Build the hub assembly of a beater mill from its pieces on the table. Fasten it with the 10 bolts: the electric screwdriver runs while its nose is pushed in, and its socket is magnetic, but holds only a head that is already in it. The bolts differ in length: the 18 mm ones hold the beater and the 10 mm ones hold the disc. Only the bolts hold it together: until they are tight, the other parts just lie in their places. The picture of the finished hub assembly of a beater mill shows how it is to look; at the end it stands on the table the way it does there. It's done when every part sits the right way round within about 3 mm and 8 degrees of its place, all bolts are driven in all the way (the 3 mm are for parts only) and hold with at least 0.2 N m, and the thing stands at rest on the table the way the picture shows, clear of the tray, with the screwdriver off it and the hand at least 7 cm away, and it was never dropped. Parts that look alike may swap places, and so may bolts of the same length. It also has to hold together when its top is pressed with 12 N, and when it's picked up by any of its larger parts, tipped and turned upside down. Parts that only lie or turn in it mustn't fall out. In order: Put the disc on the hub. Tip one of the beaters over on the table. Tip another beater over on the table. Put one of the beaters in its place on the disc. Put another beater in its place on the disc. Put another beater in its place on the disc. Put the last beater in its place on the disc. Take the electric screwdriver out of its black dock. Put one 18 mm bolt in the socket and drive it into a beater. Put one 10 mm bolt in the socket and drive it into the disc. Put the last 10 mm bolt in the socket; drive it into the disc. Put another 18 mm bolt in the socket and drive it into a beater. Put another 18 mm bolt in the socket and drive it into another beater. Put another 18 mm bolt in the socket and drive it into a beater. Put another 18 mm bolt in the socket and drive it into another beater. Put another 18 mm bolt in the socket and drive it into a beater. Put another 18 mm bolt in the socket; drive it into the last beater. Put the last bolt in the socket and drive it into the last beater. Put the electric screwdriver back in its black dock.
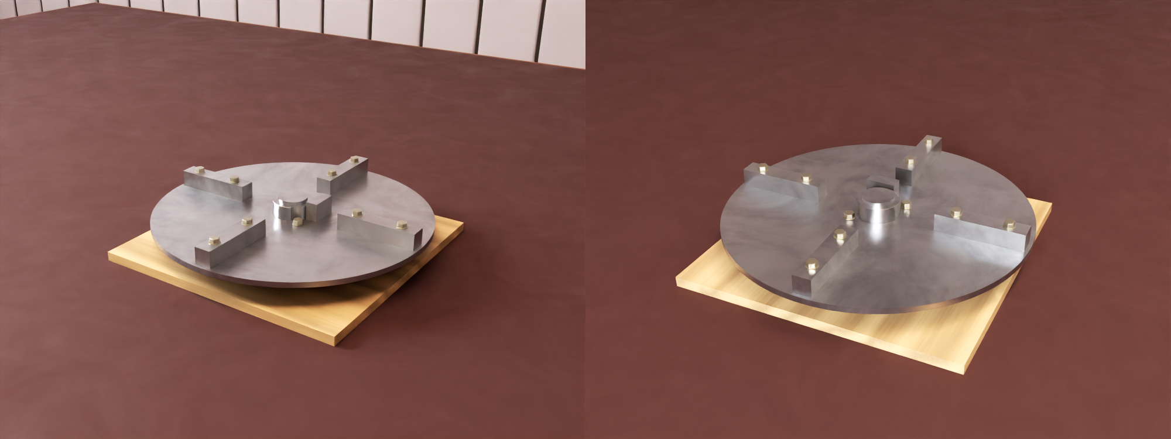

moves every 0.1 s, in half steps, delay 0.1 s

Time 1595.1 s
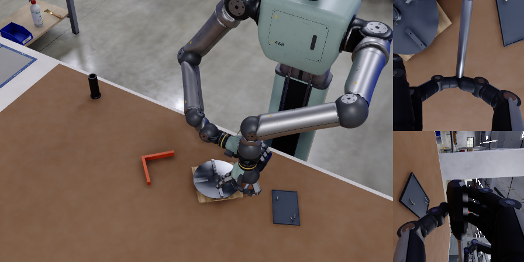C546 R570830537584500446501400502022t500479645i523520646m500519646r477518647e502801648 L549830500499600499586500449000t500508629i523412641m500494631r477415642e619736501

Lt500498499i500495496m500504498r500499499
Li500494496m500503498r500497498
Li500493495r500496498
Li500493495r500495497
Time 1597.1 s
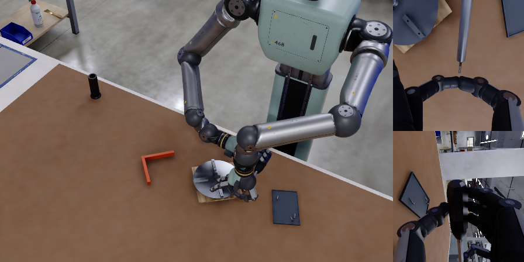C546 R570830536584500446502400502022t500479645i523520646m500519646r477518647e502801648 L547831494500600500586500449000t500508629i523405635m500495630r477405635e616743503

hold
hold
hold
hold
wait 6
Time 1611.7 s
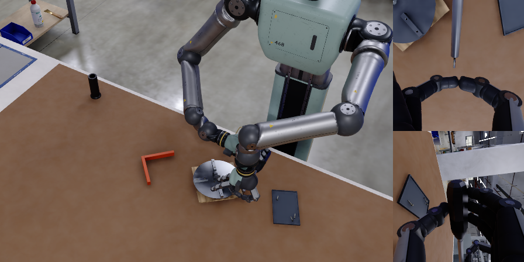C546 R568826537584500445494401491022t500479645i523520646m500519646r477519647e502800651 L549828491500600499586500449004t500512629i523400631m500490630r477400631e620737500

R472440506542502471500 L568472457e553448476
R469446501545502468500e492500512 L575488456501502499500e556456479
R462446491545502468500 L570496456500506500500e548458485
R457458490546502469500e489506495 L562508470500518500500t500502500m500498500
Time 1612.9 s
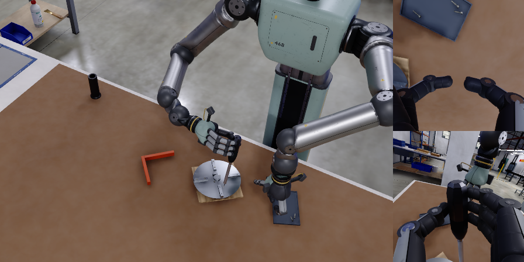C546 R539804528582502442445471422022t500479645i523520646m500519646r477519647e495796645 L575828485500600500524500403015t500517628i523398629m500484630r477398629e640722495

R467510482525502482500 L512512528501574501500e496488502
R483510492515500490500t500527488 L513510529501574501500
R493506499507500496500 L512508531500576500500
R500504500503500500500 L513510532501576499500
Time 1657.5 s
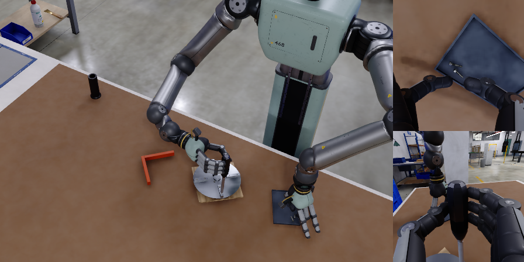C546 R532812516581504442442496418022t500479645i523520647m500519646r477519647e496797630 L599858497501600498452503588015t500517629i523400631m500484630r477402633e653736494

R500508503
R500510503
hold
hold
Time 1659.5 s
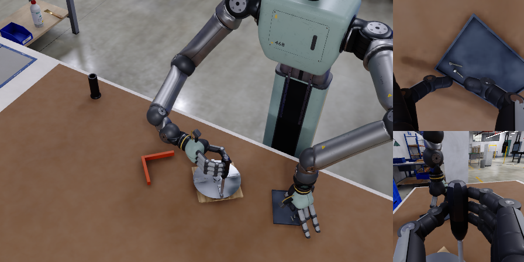C546 R532814516581503442442496418022t500479645i523520647m500519646r477519647e496797629 L599858497501600498452503588015t500517629i523400631m500484630r477402633e653736494

Re507506493
hold
R501508501
hold
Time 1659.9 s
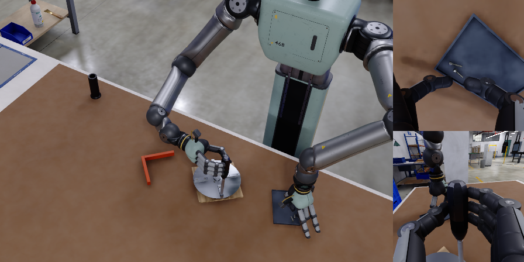C546 R532814516581503442442496419022t500479645i523520647m500519646r477519647e497798629 L599858497501600497452503588015t500517629i523400631m500484630r477402633e653736494

hold
hold
hold
hold
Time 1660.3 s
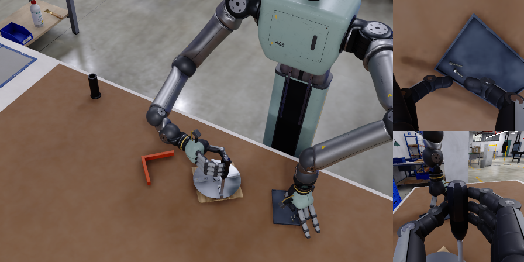C546 R532814516581503442442496418022t500479645i523520647m500519646r477519647e497798629 L599858497501600497452503588015t500517629i523400631m500484630r477402633e653736494

hold
hold
hold
hold
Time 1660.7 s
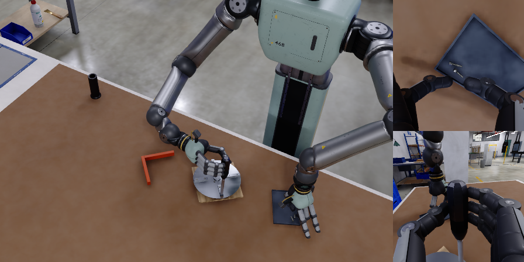C546 R532814516581503442442496418022t500479645i523520647m500519646r477519647e497798629 L599858497501600498452503588015t500517629i523400631m500484630r477402633e653736494

R502508504
R502508504501500501500
R503506503503500503500t500526488
hold
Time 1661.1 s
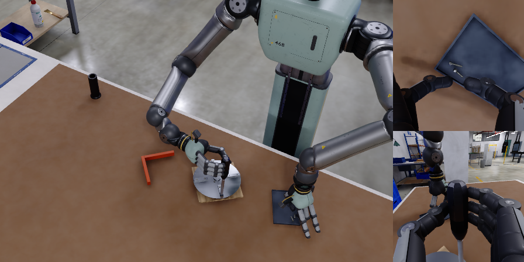C546 R532815516581503442442496418022t500479645i523520647m500519646r477519647e497798629 L599858497501600497452503588015t500517629i523400631m500484630r477402633e653736494

R500506503503500503500
R500508503504500504500
hold
hold
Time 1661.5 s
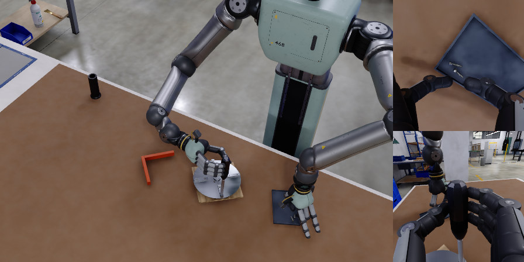C546 R532815516581506442442496418022t500479645i523520646m500519646r477519647e496797629 L599858497501600498452503588015t500517629i523400631m500484630r477402633e653736494

hold
hold
hold
hold
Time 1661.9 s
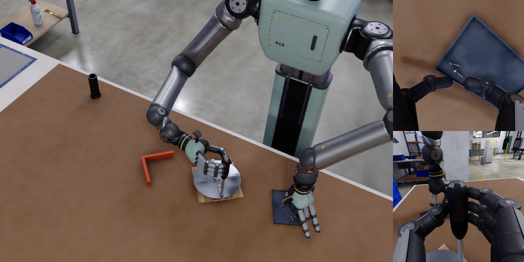C546 R532815516581506442442496418022t500479645i523520646m500519646r477519647e496797629 L599858497501600498452503588015t500517629i523400631m500484630r477402633e653736494

hold
R500508503t500524490i500482493m500484494r500483493
Rr500482493
hold
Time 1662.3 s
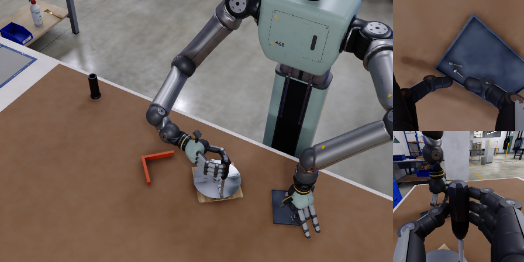C546 R532815516582506443443496418022t500480644i523520646m500520646r477519647e496797629 L599858497501600498452503588015t500517629i523400631m500484630r477402633e653736494

Rt500526489r500485494
R500508503i500484494m500486495
hold
hold
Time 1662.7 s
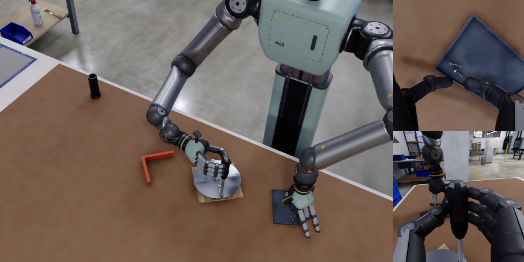C546 R532815516581506442442496418022t500479645i523520646m500519646r477519647e496797629 L599858497501600497452503588015t500517629i523400631m500484630r477402633e653736494

hold
Rr500485495
L501500501i500498498
L501504501500496500500t500499500i500499499m500502499r500497497
L501508501500490500500i500501500r500498498
L500512500500486500500i500501500r500499499
L501514499500488500500t500499500
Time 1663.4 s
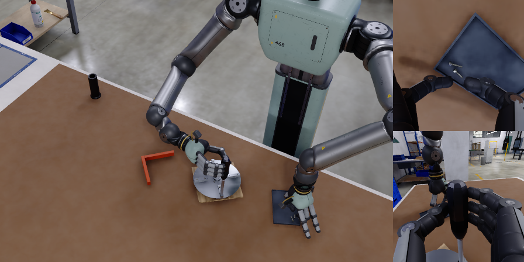C546 R532815516581506442442496418022t500479645i523520646m500519646r477519647e496797629 L599859497502600498448503585013t500516628i523402633m500486630r477403634e653737494

L501514499500492500500i500498499
L501512501500496500500t500501500i500492493m500499501r500493494
L501508501t500500501i500493494m500500501r500494495
L500504500r500493494
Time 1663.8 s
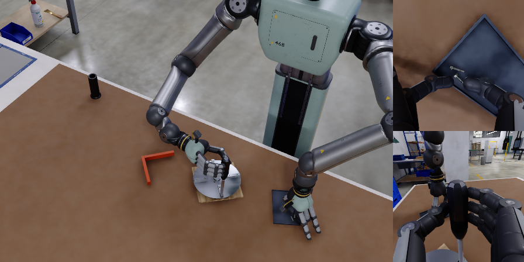C546 R532815516581506442442496418022t500479645i523520646m500519646r477519647e496797629 L599862497502600498443503582012t500516629i523401632m500486630r477402633e652739494

Li500498498r500497497
L501502501
Lm500499501
hold
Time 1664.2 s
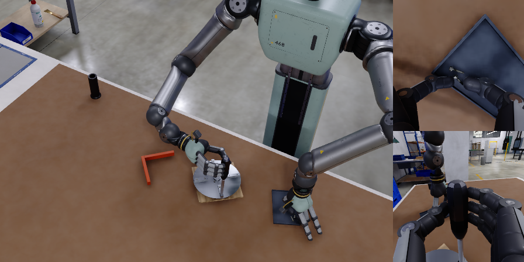C546 R532815516581506442442496418022t500479645i523520646m500519646r477519647e496797629 L599863497502600498443503582011t500516629i523398629m500487630r477398630e652740494

Le507514501
Lt500500499m500499502
hold
L501500501t500499500
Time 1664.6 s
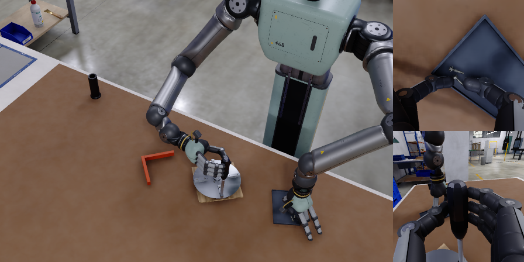C546 R532815516581506442442496418022t500479645i523520646m500519646r477519647e496798629 L599863497502600498443503582011t500515629i523397629m500487630r477398629e653741494

Lt500496500m500503500
Lt500495500m500505500
hold
R502508504 Lt500496500m500505500
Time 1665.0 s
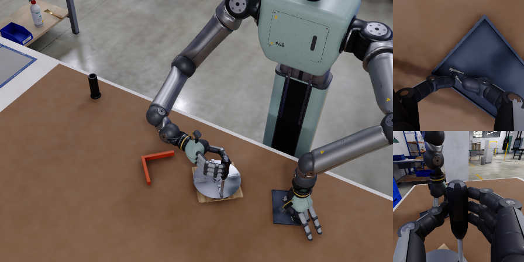C546 R532815516581506442442496418022t500479645i523520646m500519646r477519647e496798629 L599863497502600498443503582005t500512629i523397629m500490630r477398629e653741494

Lt500496500m500505500
hold
Lt500496500m500503500
Lt500500499m500501499
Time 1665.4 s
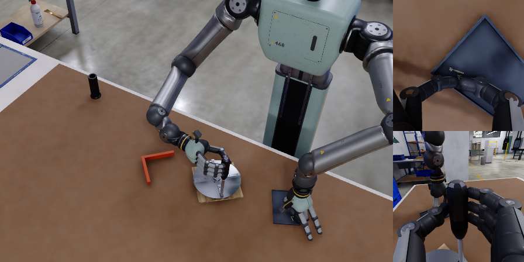C546 R532815516581506442442496418022t500479645i523520646m500519646r477519647e496798629 L599863497502600498443503582000t500509629i523397629m500494631r477398629e653741494

Lt500499498i500505504m500504497r500504504
Li500506505r500506505
Lt500498499i500506505m500505498r500506505
L501500501i500506505r500506505
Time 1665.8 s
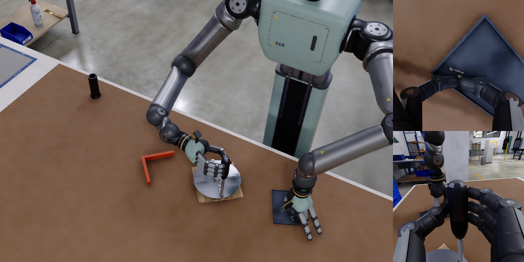C546 R532815516581506442442496418022t500479645i523520646m500519646r477519647e496798629 L599863497502600498443503582000t500509628i523402632m500494630r477401633e653741494

Li500506505r500506505e513520504
Li500507505r500507505
Ri500485495 Li500506504r500503502
L500498500
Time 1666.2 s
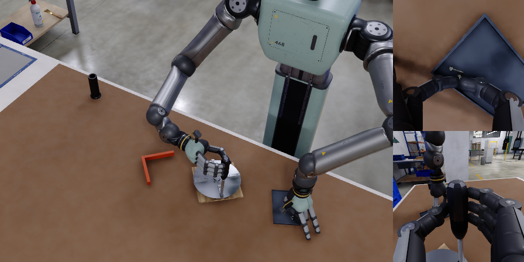C546 R532815516581506442442496418022t500479645i523520646m500519646r477519647e496797629 L599863497502600498443503582000t500509629i523407637m500495631r477407637e655743495

L500496503i500505503r500502501
L501492501r500504502
L500488500i500505503r500504502
L499482499i500504502r500504503
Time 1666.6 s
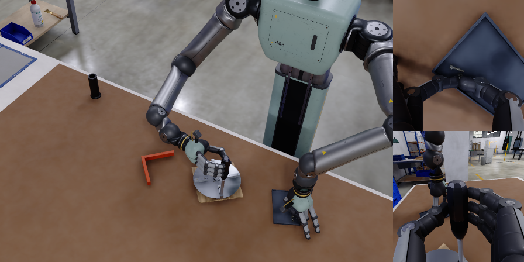C546 R532815516581506442442496418022t500479645i523520646m500519646r477519647e496797629 L600862497502600498443503582000t500509629i523411639m500495631r477410639e656743495

L500480500i500503502r500505503
L500484500i500502501r500504502
L501488501r500501500
Lr500501500
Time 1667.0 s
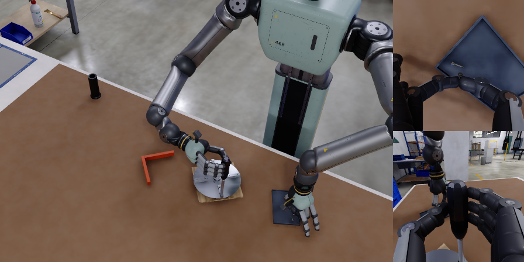C546 R532815516581506442442496418022t500479645i523520646m500519646r477519647e496797629 L599858497502600498443503582000t500509629i523415642m500495631r477416642e657741494

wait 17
Rr500485494
hold
hold
hold
hold
hold
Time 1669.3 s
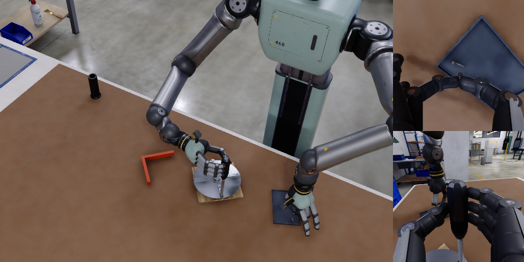C546 R532815516581506442442496418022t500479645i523520646m500519646r477519647e496797629 L599858497502600498443503582000t500509629i523416642m500495631r477416642e657740494

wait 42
L500494503
R500506503 L500488503
R500500503 L501476501
R500494503 L501466501
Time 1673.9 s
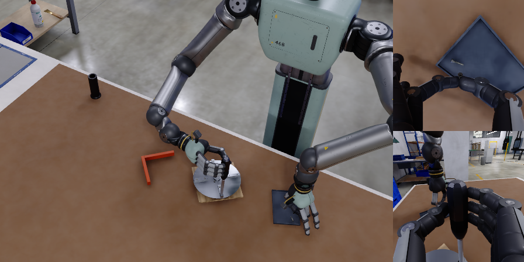C546 R532815516581506442442496418022t500479645i523520646m500519646r477519647e496797629 L599856497502600498443503582000t500509629i523416642m500495631r477416642e657740494

R503486503 L500456503500498500500
R506476506499500504500 L499450501500494500500
R514466511490500507500 L499452499500484500500t500497498
R525466521482500513500t500527488 L494456494500472500500
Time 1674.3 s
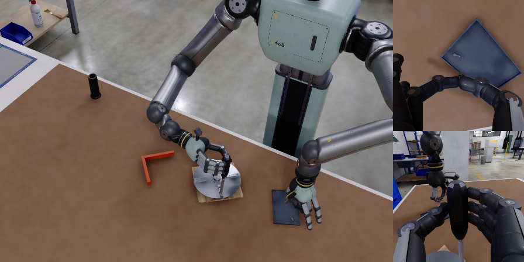C546 R533811517581507442443493418022t500479645i523520646m500519646r477519646e497797631 L599845496502600498439503579000t500509629i523416642m500495631r477416642e660734494

R539474532471498519500 L488468492500454500500
R550484540462498525500 L481478485500438500500
R558496541457498528500 L478486485500430500500
R562504542454498528500 L476486485500426500500
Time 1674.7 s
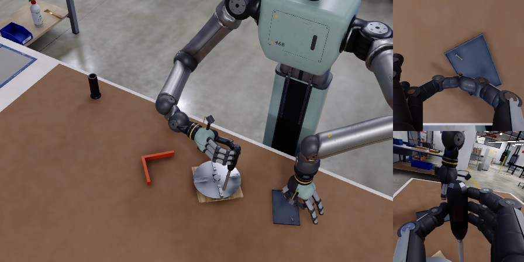C546 R542807524581506442446467422022t500479645i523520646m500519646r477518646e498799638 L596841494502600499415503552000t500509629i523416642m500495631r477416642e659733494

R559510540454498528500 L477484484500426500500e479502499
R557516538454496531500r500485495 L476484482500426500500
R555522533454496531500 L476484485500426500500
R552528527454496531500 L476484485499426501500
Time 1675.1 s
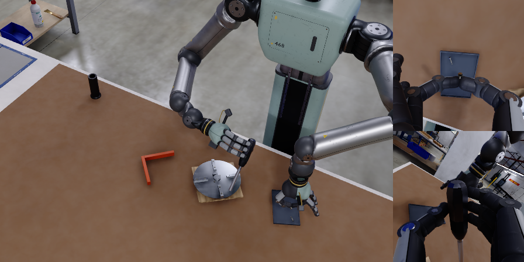C546 R554810532581504442459432439022t500479645i523520646m500519646r477518646e502802649 L591837490502600500400502500000t500509629i523416642m500495631r477416642e656734493

R550538523454496531500 L478486485499422501500
R540540519454498531500 L480486483499424501500e480492500
R536544515454498531500 L480484483500424500500e476482499
R533546509454498531500e508504491 L478482482500426500500
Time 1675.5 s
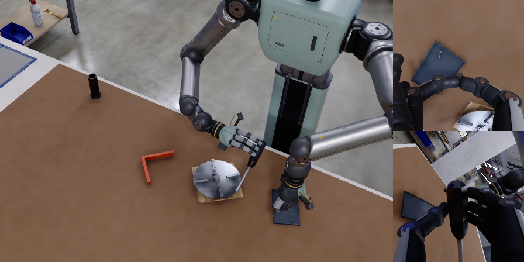C546 R564818536582502443478408467022t500479645i523520646m500519646r477518646e505802653 L586834486501600501416502445000t500509629i523416642m500495631r477416642e652734493

R527544504457498528500 L478484485500426500500
R523538499461498526500 L476484485499426501500e473478502
R518534498472498520500e502506480 L477490486499424501500e470480502
R510516498482498513500 L474482484497424500500
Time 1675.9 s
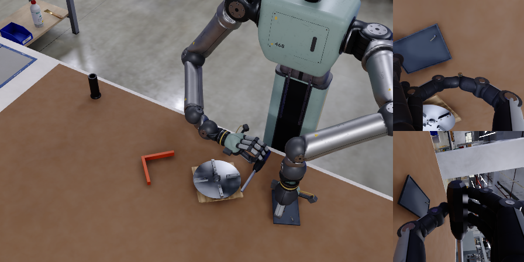C546 R569829536583500444499400498022t500479645i523520646m500519646r477518646e506805650 L580831482500600501465501406000t500509629i523416642m500495631r477416642e646730494

R506508500489498509500 L476484485500424500500e469488504
L481490488500426500500
L480480483497426500500e475488503
L480484486499424499500e470488505
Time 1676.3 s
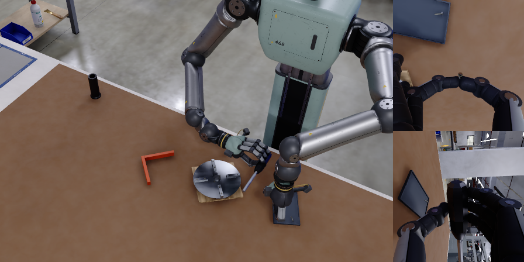C546 R570830536583500445502400502022t500479645i523520646m500519646r477518646e506803649 L575828478500600501520500402000t500509629i523416642m500495631r477416642e641728494

Re500506500 L474482484499422501500e466486506
L476484485500426500500e466490506
Rr500486495e501492496 L474484489500432500500
L474494498499438499500e463498509
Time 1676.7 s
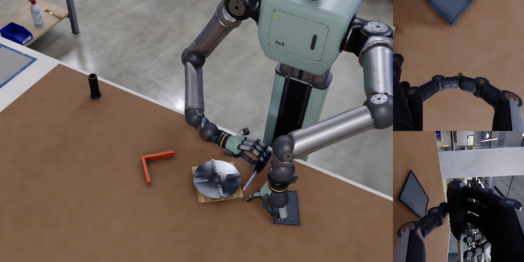C546 R570830536583501445502400502022t500479645i523520646m500519646r477518646e506803649 L569825475500600500569500428000t500509629i523416642m500495631r477416642e634726495

Re499506499 L462496511499452499500
L447496524499466501500
L439504541500482500500
L437508548
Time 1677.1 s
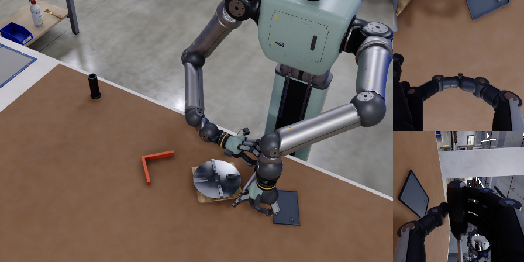C546 R570830536583501445502400502022t500479645i523520646m500519646r477518646e506804649 L559825479501600500586500449000t500509629i523416642m500495631r477416642e624727498

L442510552
L456516552499500501500
L473518546e469510515
Re500500497 L484516537
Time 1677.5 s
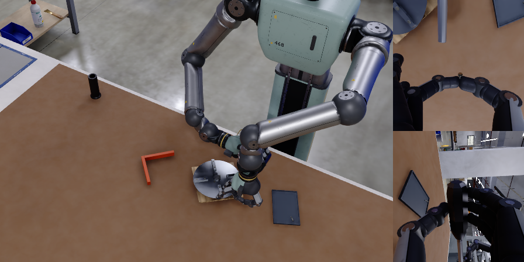C546 R570830536583500445502400502022t500479645i523520646m500519646r477518646e506804649 L548828488501600500586499449000t500509629i523416642m500495631r477416642e616729502

L492512526e487508507
Re499510501 L499510518
R501494501497502500500 L499498507
R503500503
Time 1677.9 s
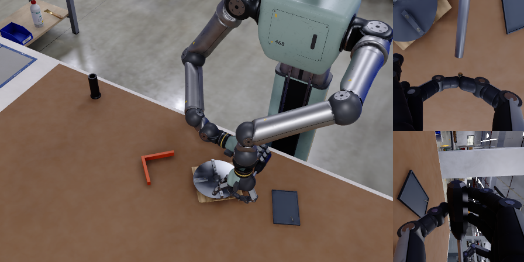C546 R570830536583500444502400502022t500479645i523520646m500519646r477518646e507804649 L546831493501600500586499449000t500509629i523416642m500495631r477416642e613731503

L501496501
hold
hold
hold
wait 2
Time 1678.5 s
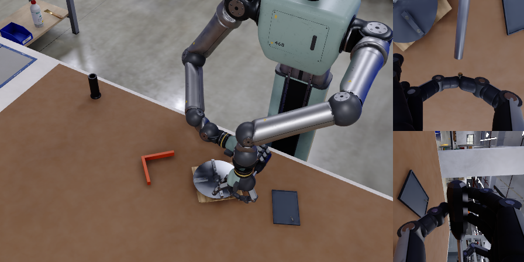C546 R570830536583500444502400503022t500479645i523520646m500519646r477518646e507804649 L546831493500600500586499449000t500509629i523416642m500495631r477416642e613731503

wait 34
Rt500527487
hold
hold
L504498504
L504498510
L507496515
L508496521
L508496521
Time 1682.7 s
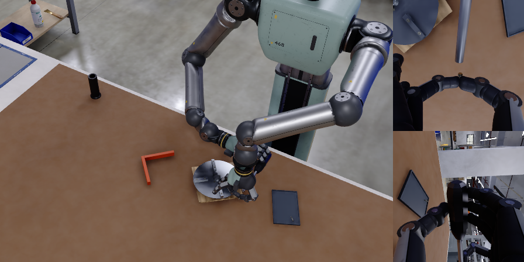C546 R570830536583500444502400503022t500479645i523520646m500519646r477518646e507804649 L547831495500600500586499449000t500509629i523416642m500495631r477416642e614731502

L507498515
L506498511
L506498508
L509498508
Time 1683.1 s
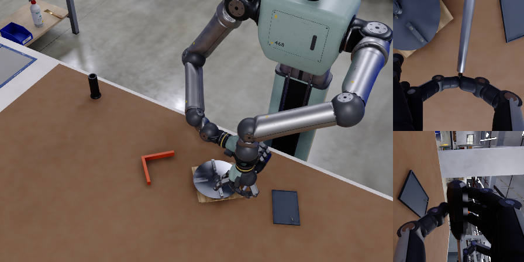C546 R570830536583500444502400503022t500479645i523520646m500519646r477518646e507804649 L548830498500600499586500449000t500509629i523416642m500495631r477416642e615731502

L510500510
L509500511
L509498511
L509498511
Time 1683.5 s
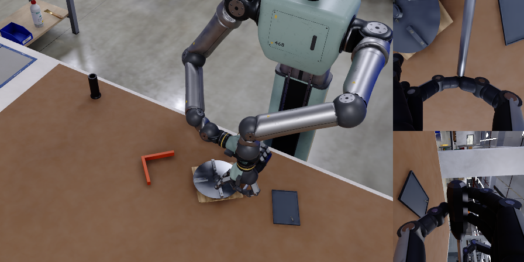C546 R570830537583500444502400503022t500479645i523520646m500519646r477518646e507804650 L549831500500600499586500449000t500509629i523416642m500495631r477416642e617731501

L509500511
L507500510
hold
hold
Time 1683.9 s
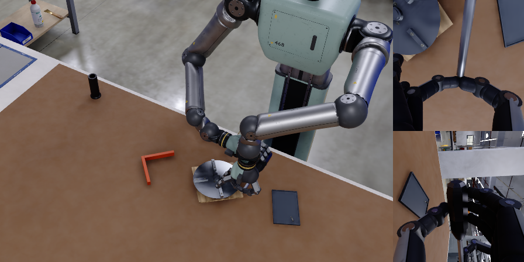C546 R570830537583500444502400503022t500479645i523520646m500519646r477518646e507804650 L549831501500600499586500450000t500509629i523416642m500495631r477416642e617731501

hold
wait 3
L503498503
hold
L501500501
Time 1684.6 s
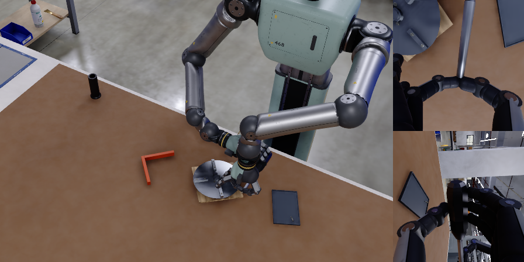C546 R570830537583500444502400503022t500479645i523520646m500519646r477518646e507804650 L549830501500600499586500449000t500509629i523416642m500495631r477416642e617731501

hold
R498498496500500500500
hold
hold
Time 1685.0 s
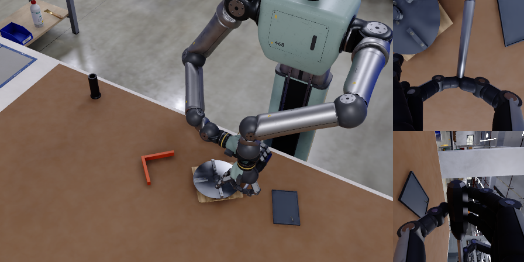C546 R570830537583500444502400503022t500479645i523520646m500519646r477518646e507804649 L549831500500600499586500449000t500509629i523416642m500495631r477416642e617732501

R499498499 Le513576501
hold
hold
Lt500498499m500503498r500499500
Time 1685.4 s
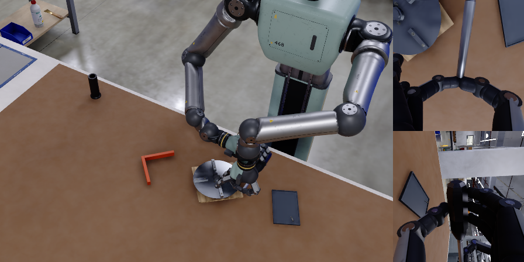C546 R570830537583500444502400502022t500479645i523520646m500519646r477518646e507804649 L549831500500600500586500450000t500509629i523416642m500495631r477416642e619741501

Li500498499r500498499
Li500497498m500502498r500496498
L503498506t500499499i500495497r500496497
L502498504i500495497m500502499r500495497
